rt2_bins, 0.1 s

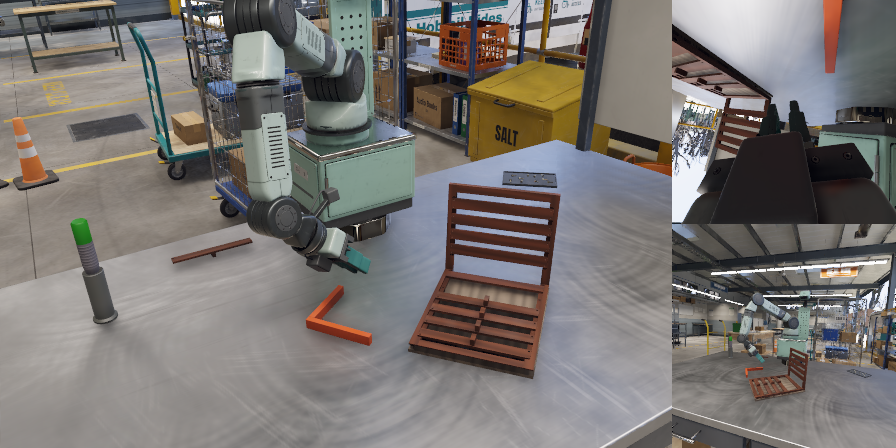R 316 -162 88, -3 73 -68, -89 -33 -31, 18. Camera 1164 -625 656, -80 40 -44, 47 88 -6

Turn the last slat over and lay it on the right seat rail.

0 114 121 128 128 121 122 207
